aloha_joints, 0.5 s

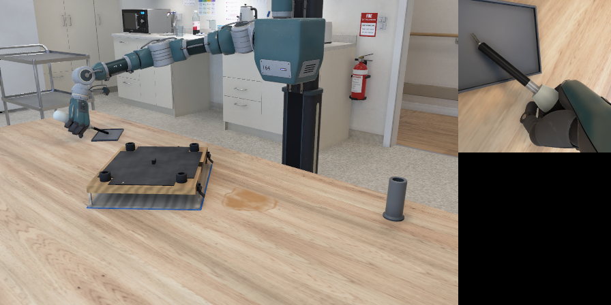R joints 70 58 -78 50 -83 60 76, 620 -526 17, 31 -50 -81, 19 87 -47, 0, tips 35 64 102, 20 38 67, 6 37 67, -9 33 63, -22 32 59. Torso joints 616. Base. Camera 1328 961 472, -68 -66 -32, -69 72 -1
[1.222, 1.020, -1.364, 0.869, -1.447, 1.045, 1.320, 0.00, 0.035, 0.064, 0.102, 0.020, 0.038, 0.067, 0.006, 0.037, 0.067, -0.009, 0.033, 0.063, -0.022, 0.032, 0.059, 0.616, 0.000, 0.000, 0.000]

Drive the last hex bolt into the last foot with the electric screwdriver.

[1.190, 1.126, -1.367, 1.042, -1.458, 1.011, 1.392, 0.00, 0.034, 0.065, 0.102, 0.021, 0.046, 0.058, 0.005, 0.045, 0.061, -0.010, 0.042, 0.055, -0.022, 0.040, 0.048, 0.616, 0.000, 0.000, 0.000]
